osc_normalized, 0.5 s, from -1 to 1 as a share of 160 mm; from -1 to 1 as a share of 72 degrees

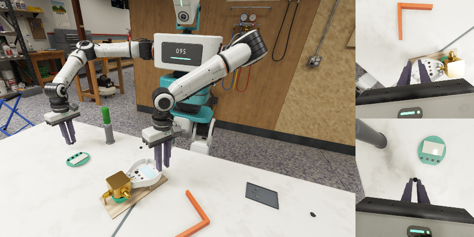R 480 -438 46, 0 1 -100, 99 -12 0, 14. L 513 81 108, 0 0 -100, 87 -49 0, 22. Base. Camera 933 280 540, -84 -30 -45, -36 93 4

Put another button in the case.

[0.089, 0.685, 0.111, 0.001, 0.003, -0.059, 0.82, -0.132, 0.681, -0.059, -0.005, 0.002, -0.087, 0.60, 0.000, 0.000, 0.000]
